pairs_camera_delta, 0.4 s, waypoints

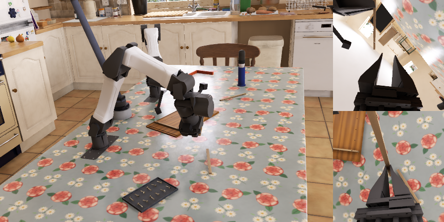R 127 45 1250, 32 57 75, 90 7 -44, 9. L 100 -50 1355, 90 25 -37, 31 22 92, 30. Camera 1389, -7 -92 -38

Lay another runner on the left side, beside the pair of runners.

R: position x=+0 y=-33 z=+57 rotation rx=+6.7 ry=-2.6 rz=+4.6 grip=-4 | L: position x=+0 y=-1 z=-1 rotation rx=-0.3 ry=+0.1 rz=-0.1
